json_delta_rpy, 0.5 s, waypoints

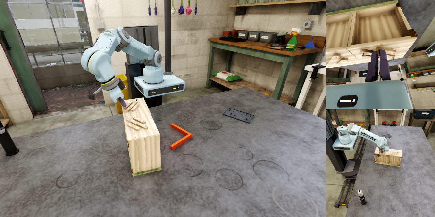R 598 -341 197, -2 37 -93, -100 3 4, 6. Base. Camera 1268 -449 521, -81 35 -48, 41 91 -2

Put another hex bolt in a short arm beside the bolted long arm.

{"arm": {"position": {"x": -0.9, "y": -0.5, "z": -6.2}, "rotation": {"roll": 0.7, "pitch": -0.1, "yaw": -2.5}, "grip": 0.00}}
